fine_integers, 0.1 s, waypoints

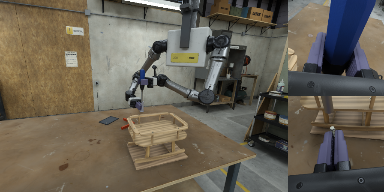R 370 -205 190, 41 88 -25, 91 -41 6, 2. L 387 -189 379, 88 -48 -1, -48 -88 0, 32. Base. Camera 1154 319 519, -82 -51 -25, -54 84 3
37000,-20520,18957,-17273,-11754,-13898,219,38670,-18922,37856,19585,-4937,19313,3177,0,0,0

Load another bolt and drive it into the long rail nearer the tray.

37038,-20036,19669,-17234,-10954,-13789,486,38725,-18911,37985,19600,-4908,19332,2049,-4,-11,-1
